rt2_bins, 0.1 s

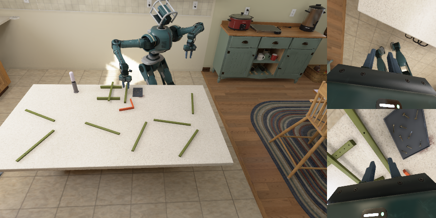R 167 -627 74, 0 0 -100, 89 45 0, 36. L 429 -30 282, 0 0 -100, -57 -82 0, 34. Base. Camera 1463 -1618 1150, -49 59 -64, 74 67 5

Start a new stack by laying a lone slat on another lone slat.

0 127 129 130 128 128 108 172 128 128 128 128 128 128 176 128 128 128
